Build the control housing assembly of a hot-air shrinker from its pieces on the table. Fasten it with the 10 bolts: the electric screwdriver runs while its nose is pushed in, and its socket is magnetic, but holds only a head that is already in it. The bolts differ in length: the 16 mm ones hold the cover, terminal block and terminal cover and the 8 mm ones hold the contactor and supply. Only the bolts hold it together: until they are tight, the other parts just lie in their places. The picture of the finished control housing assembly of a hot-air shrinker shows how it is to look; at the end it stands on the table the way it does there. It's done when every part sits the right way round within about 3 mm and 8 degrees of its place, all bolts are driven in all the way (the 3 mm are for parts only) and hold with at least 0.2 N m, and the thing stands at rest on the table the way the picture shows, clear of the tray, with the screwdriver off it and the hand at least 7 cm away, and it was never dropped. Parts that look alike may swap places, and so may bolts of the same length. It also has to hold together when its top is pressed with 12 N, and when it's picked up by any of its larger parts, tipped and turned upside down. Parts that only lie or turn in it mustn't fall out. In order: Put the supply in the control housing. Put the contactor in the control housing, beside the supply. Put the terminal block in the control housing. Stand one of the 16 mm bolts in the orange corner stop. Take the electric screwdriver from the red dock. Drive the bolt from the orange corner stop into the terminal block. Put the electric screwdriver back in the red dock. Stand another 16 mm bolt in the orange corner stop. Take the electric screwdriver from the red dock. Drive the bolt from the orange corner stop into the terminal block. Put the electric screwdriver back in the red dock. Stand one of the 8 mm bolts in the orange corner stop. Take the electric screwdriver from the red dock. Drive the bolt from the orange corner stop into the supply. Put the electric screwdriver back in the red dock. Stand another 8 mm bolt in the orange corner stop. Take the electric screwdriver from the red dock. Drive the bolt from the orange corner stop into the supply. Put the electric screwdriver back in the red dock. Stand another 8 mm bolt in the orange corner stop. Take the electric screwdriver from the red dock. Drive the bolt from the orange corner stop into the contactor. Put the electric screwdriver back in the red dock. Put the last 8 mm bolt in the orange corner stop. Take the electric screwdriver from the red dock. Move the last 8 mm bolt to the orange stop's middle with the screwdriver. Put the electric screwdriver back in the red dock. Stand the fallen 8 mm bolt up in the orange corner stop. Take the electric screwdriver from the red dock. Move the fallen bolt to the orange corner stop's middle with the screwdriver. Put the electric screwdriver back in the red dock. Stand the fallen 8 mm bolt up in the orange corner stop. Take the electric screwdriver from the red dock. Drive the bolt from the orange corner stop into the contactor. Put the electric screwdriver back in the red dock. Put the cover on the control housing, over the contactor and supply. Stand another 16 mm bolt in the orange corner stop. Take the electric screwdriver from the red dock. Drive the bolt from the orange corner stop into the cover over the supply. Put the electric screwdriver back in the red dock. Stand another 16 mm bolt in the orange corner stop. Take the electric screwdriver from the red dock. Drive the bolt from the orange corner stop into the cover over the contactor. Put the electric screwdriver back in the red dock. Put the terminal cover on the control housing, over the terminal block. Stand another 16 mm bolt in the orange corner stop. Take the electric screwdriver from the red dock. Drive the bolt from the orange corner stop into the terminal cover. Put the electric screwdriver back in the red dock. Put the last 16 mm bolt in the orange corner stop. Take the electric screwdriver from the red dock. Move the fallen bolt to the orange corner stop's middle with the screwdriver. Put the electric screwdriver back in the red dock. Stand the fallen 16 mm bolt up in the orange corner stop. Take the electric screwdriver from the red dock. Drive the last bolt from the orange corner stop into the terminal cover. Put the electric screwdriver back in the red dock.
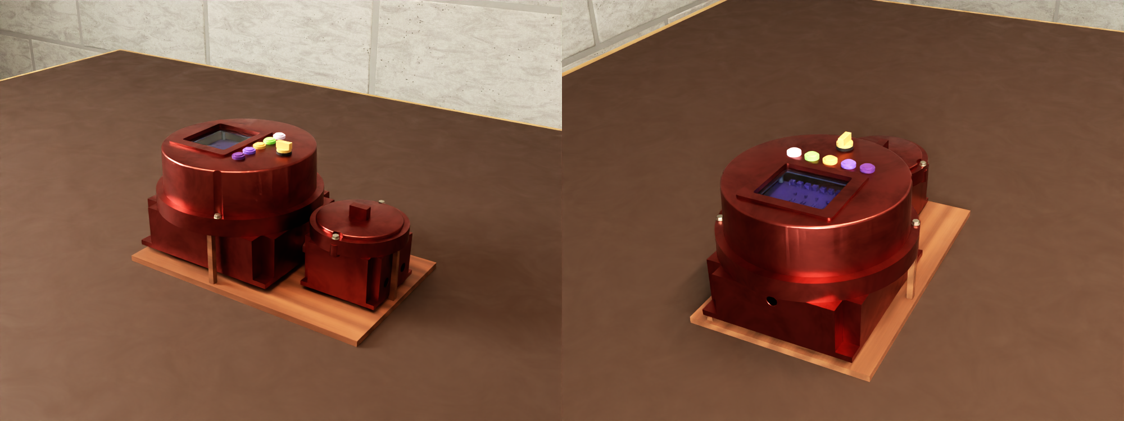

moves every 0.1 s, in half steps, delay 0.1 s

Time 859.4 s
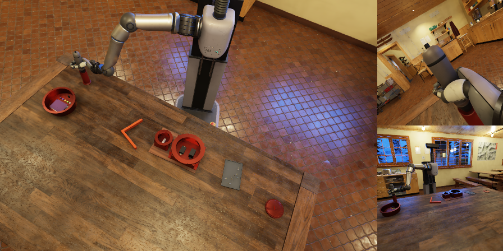C558 R365754491408513464464501593000t513537602i517549605m503547603r489547603e449689506

Rt500485501i500510500m500508501r501507499
Rt500483501i500511500m500507501r500507499
Rt500490502i500505501m500505501r500506499
Rt500496501i500500501
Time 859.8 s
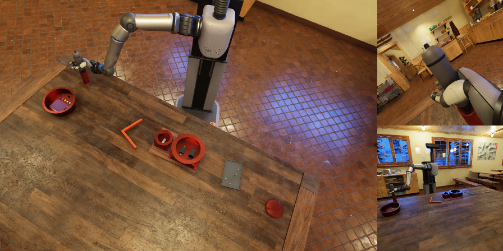C558 R365754491408513464464502593019t513525603i517558605m503555604r490554602e449689506

Rt500494501i500503501m500507501r500508500
Rt500490500i500508500m500511500r500511500
hold
hold
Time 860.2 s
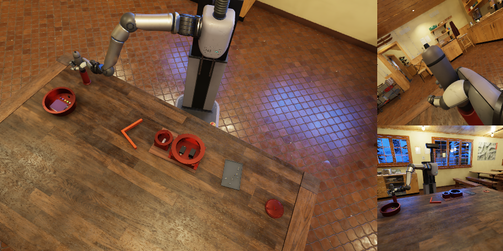C558 R365754491408513464464502593030t513518605i517561606m503561605r490561602e449689506

Ri500502500
hold
Rt500495500i500505500m500504500r500505500
Rt500487500i500513500m500512500r500512500
Rr500512500
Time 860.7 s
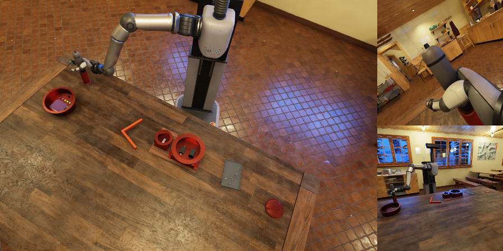C558 R365754491408513464464502593046t513510604i517569606m503569605r489569602e449689506

Rm500508500
hold
hold
R506496501
R516496507
